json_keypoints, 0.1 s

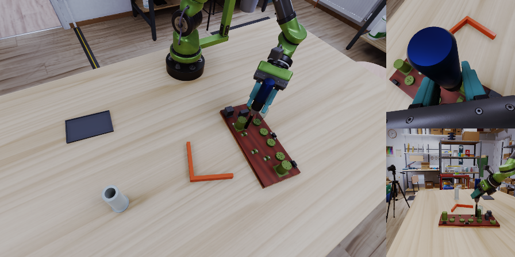R 403 12 147, 38 -66 -65, -87 -50 0, 36. Camera 622 -380 588, -45 34 -83, 52 85 7
{"arm": {"points": [357.7, 91.1, 226.0, 427.3, 26.4, 147.4, 378.3, -1.6, 147.4]}}

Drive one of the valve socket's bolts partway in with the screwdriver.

{"arm": {"points": [358.6, 94.9, 257.7, 412.6, 21.5, 179.0, 394.5, 11.1, 179.0]}}
